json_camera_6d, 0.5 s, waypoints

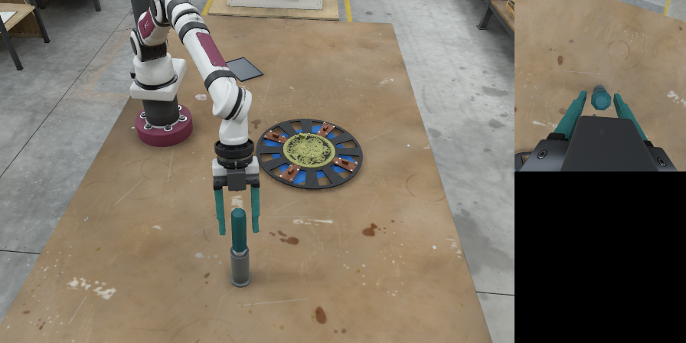R -35 106 800, 3 91 42, -100 6 -7, 52. Camera 1563, 0 -72 -69
{"arm": {"position": [-0.035, 0.106, 0.800], "rotation": [0.091, 0.415, -0.905, -0.995, 0.064, -0.071], "gripper": 0.052}}

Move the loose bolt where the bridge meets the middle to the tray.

{"arm": {"position": [-0.021, 0.028, 0.799], "rotation": [0.190, 0.430, -0.882, -0.981, 0.105, -0.161], "gripper": 0.052}}
